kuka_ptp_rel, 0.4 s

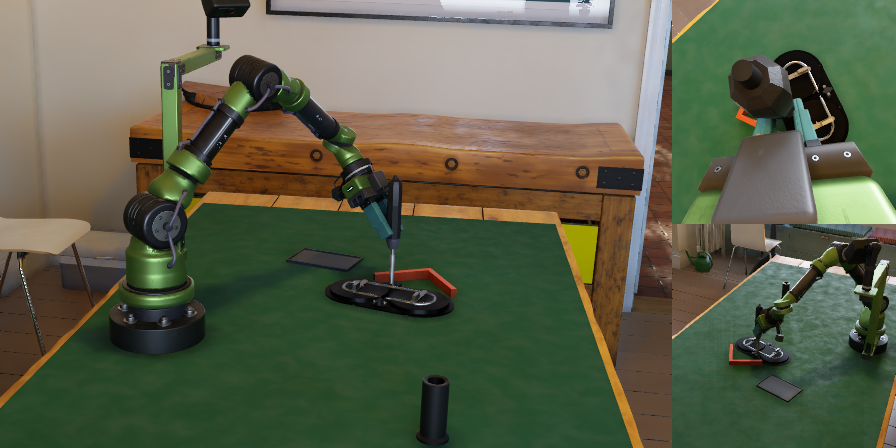R joints -43 37 16 88 -78 80 94, 392 315 890, 54 -34 -77, -53 -85 0, 28. Camera 495 -1532 1449, -11 95 -29, 99 12 3

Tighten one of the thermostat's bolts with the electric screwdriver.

PTP_REL {A1 -1.97, A2 -2.82, A3 -0.72, A4 6.03, A5 -3.87, A6 -3.05, A7 9.40}
GRIP(0.0)
